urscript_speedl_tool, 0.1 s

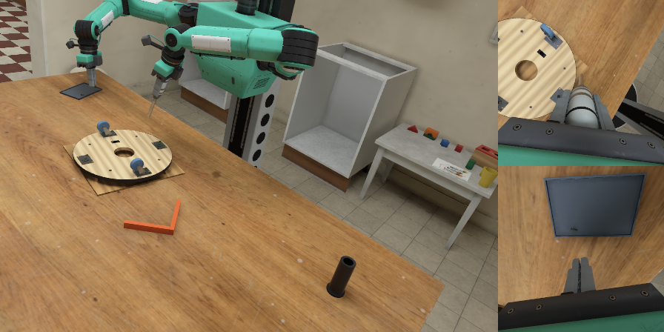R -518 686 1560, 13 99 -10, 21 7 97, 2. L -199 532 1257, -26 94 22, 34 -13 93, 35. Base. Camera 752, 10 52 85, 98 -19 0

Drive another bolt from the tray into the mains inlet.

speedl(in_tool([-0.208, -0.132, 0.029, 0.22, -0.50, 0.44]), a=5) # right
rq_move(255) # right
speedl(in_tool([0.064, 0.047, 0.052, -0.28, 0.51, -0.63]), a=5) # left
rq_move(255) # left
set_base([0.000, 0.000, 0.00])
